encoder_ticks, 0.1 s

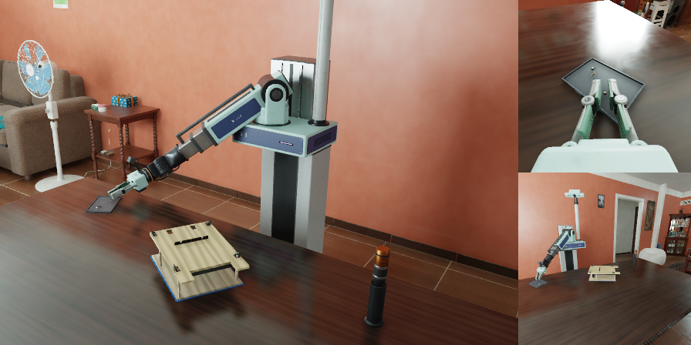R joints 47 55 46 46 114 -32 52, 564 -396 34, 91 -28 -31, -29 -96 0, 11. Torso joints 690. Base. Camera 1731 1055 792, -78 -52 -35, -56 83 3
2587,2676,46,46,3344,1690,2642,11,690,0,0,2048

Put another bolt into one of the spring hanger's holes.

2584,2672,49,49,3354,1690,2632,11,690,0,0,2048
